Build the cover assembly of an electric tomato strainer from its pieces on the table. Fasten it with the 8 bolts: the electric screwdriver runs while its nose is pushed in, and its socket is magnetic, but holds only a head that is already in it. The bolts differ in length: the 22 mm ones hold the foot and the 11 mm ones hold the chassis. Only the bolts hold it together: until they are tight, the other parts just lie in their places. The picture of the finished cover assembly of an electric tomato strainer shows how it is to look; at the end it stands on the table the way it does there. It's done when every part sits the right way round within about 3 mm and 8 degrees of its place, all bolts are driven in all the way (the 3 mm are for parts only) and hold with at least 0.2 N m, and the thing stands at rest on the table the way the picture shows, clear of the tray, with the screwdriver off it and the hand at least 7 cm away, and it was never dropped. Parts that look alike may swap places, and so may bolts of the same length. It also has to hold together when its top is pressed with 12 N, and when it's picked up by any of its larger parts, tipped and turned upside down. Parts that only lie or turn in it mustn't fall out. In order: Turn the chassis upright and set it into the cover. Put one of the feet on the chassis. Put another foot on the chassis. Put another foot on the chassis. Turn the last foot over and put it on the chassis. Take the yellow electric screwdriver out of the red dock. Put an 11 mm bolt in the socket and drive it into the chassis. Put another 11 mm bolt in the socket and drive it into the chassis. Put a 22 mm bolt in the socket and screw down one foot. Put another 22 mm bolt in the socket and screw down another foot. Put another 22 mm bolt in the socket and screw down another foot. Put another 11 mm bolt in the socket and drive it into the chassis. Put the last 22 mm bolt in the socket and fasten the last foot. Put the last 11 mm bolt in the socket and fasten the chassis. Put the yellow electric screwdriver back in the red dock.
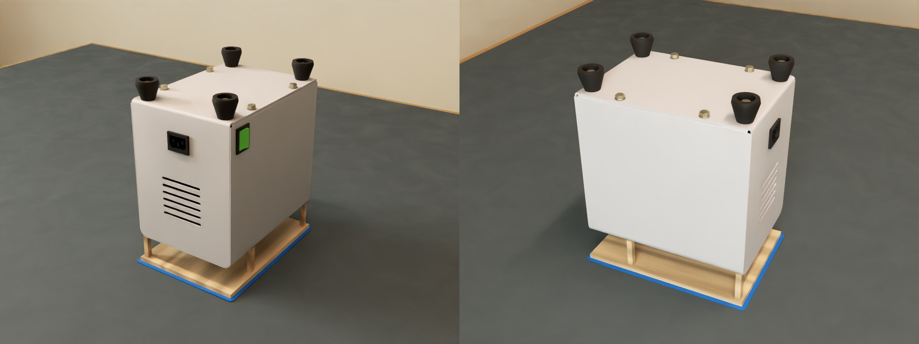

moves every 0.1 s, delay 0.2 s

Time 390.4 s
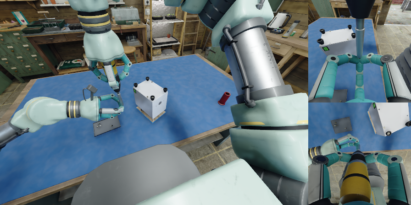C547 R471558319499600504598502480030t500470634i520510633m485509631e541508324 L470591321585537538553454429000t500508633i507496633m494497631e371583250 E481547

R502498500500481500500
R502498500500494500500
R501499499500506500500
R501499499500514500500
R501498498500514500500
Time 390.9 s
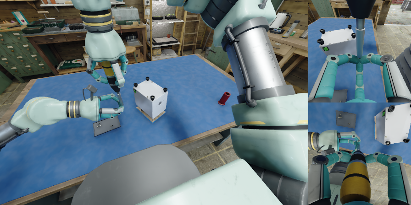C547 R471558319498600503600502509030t500470634i520510633m485509631e542508324 L470591321585537538553454429000t500508633i507496633m494497631e371583250 E481547

R501497499
R501496499
hold
R502497499
hold
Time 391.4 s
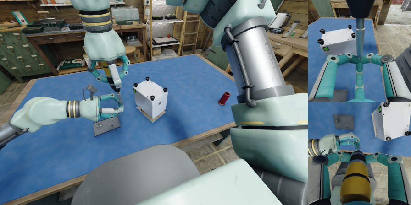C547 R471558319498600503600502494030t500470634i520510633m485509631e542507324 L469591321585537538553454429000t500508633i507496633m494497631e371583250 E481547

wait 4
R501497499
R501496499
R503493500501499501500
R505490501501497501500
R509487503500494500500
R512486505500491500500
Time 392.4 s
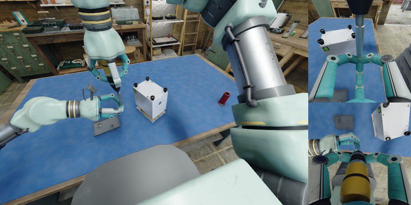C547 R471557319498600504600502494030t500470634i520510633m485509631e542507323 L469591321585537538553454429000t500508633i507496633m494497631e371583250 E481547

R512487506500490500500 L502499499
R511490504500491500500m517491486
R507493502t500515492
hold
R502497499 L501499499
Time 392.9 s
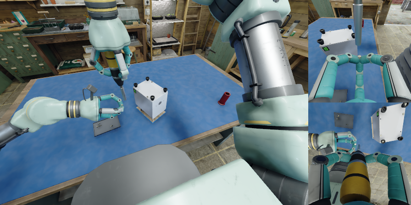C547 R475553322498600504600502506030t500470634i520510633m485509631e545505322 L469591321585537538553454429000t500508633i507496633m494497631e371583250 E481547

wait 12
Ri480487483
Li490509491
hold
R501498499
R499500497
R496503496
R492508494
R490511493500500501500m517491485
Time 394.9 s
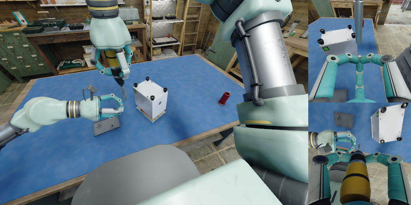C547 R475553322498600503600502507030t500470634i520510633m485509631e546504322 L469591321585537538553454429000t500508633i507496633m494497631e371583250 E481547

R491512493
R494510494
R498507496
R500503498500501500500 L502498499
R501501499500508500500e497506504
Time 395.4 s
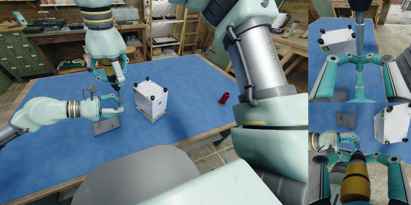C547 R471557319497600503600502507030t500470634i520510633m485509631e543507323 L469591321585537538553454429000t500508633i507496633m494497631e371583250 E481547

R501500498500516500500
R501500498500521500500
R501499497500523500500
R500499497500524501500
R500499497500524501500
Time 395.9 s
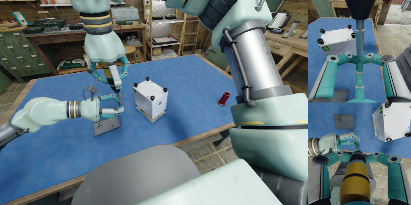C547 R471559319498600504600502493030t500470634i520510633m485509631e541509324 L470591321585538538553453429000t500508633i507496633m494497631e371583250 E481547

R500499498500524500500
R501498498500524500500i480487484
R500498498500524500500 Li487508488
R500498498500524500500
R500499498500523500500
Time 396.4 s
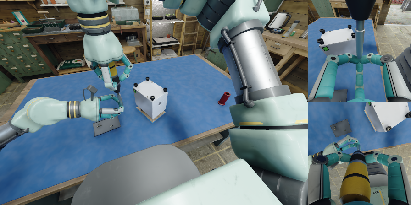C547 R470559319499600504591503459030t500470634i520510633m485509631e540509324 L469591321585537538553454429000t500508633i507496633m494497631e371583250 E481547

R500499499500523500500
R500499499500523500500 L501498499
R500499499500524500500
R500499499500524500500
R500499499500524500500
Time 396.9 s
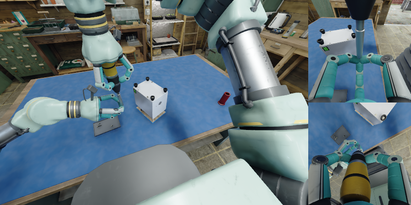C547 R470559318500600505572503431030t500470634i520510633m485509631e539509324 L470591321585537538553454429000t500508633i507496633m494497631e371583250 E481547

R500499499500524500500
R500499499500524500500m517491486
R500498499500523500500
R500497499500523501500
R500497499500523500500
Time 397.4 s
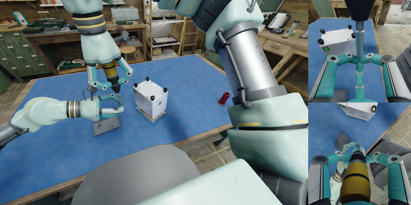C547 R469559318502600504543503410030t500470634i520510633m485509631e537509324 L470591321585537538553454429000t500508633i507496633m494497631e371583250 E481547

R500498499500524500500
R500498499500524500500 Lt500490493i486508488m512507490
R500498499500521500500
R501498499500509500500
R501498499500496500500 Lt500490492
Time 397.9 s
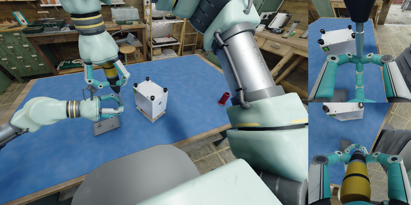C547 R469559318503600503510503401030t500470634i520510633m485509631e536510324 L469591321585537538553454429000t500508633i507496633m494497631e371583250 E481547

R502498499500487500500
R502497498500486500500
R503496498500490500500
hold
hold
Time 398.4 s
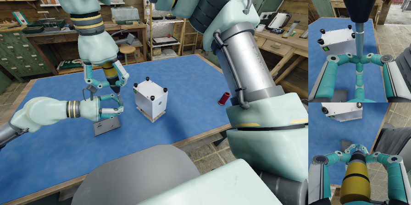C547 R468559318503600503512503401030t500470634i520510633m485509631e536510324 L469591321585537538553454429000t500508633i507496633m494497631e371583250 E481547

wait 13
Ri480487483
hold
hold
R501498499 Lt500490493m512507491
L502500499t500495497i493504495m506503496
Lt500501500i500500501m501500500
Rm517490485 Lt500502500i501499500m499499500
Lt500503500i503498500m497498500
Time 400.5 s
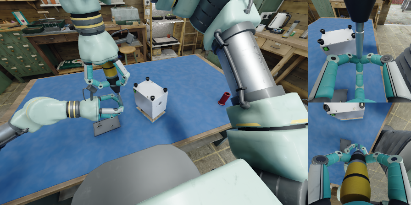C547 R469559318503600503516503401030t500470634i520510633m485509631e536510324 L469591321585537538553454429000t500508633i507496633m494497632e371583250 E481547

Lt500506500i506496499m494497500
R502498499 Lm494497501
hold
Li501499500
hold
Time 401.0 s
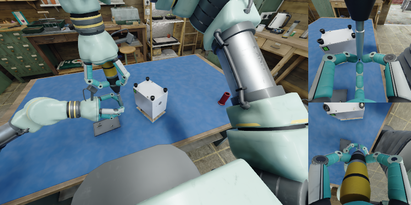C547 R469559318503600503516503401030t500470634i520510633m485509631e536510324 L470591321585537538553454429011t500514633i512493633m489494632e371583250 E481547

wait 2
R502497499
R502495499
R502492499
R502488499 L500499499
R502483499 L499500498
R504478501 L495502497
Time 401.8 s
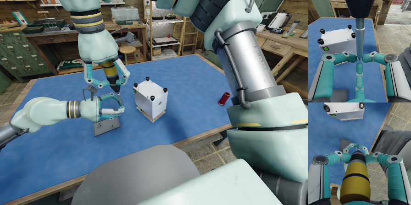C547 R469558318503600503516503401030t500470634i520510633m485509631e536509324 L470591320585537538553454429013t500515633i513493633m487493633e371583250 E481547

R508473504 L491503495
R519472513 L484505493499500501500
R533475524501501500500 L476508491498500504500
R545482533501502500500 L470515494494500511500
R553489539500503500500 L466524500488499520500
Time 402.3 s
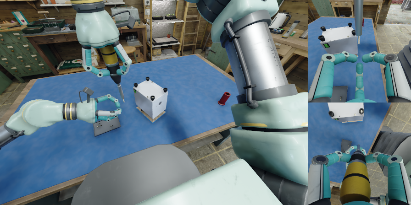C547 R472549321503600503516503401030t500470634i520510633m485509631e539504321 L465593319584538538553453429013t500515633i513493633m487493633e370583247 E481547

R555496542500503500500 L466530506483498528500
R554501543500504500500 L469533510480497533500
R553505542 L474533512480496536500e513458544
R552508540501503500500e538514506 L478534514480496538500
R552513537501503500500 L480535514480495539500
